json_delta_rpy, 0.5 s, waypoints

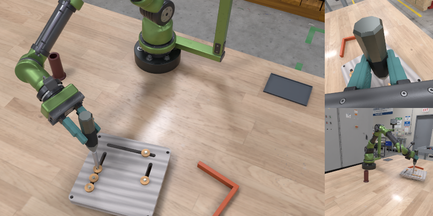R 514 72 207, 23 87 -43, 97 -26 0, 31. Camera 917 466 957, -57 -28 -77, -44 90 1

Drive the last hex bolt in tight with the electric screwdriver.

{"arm": {"position": {"x": 0.4, "y": 0.3, "z": -3.9}, "rotation": {"roll": 0.1, "pitch": 0.0, "yaw": 0.0}, "grip": 0.00}}
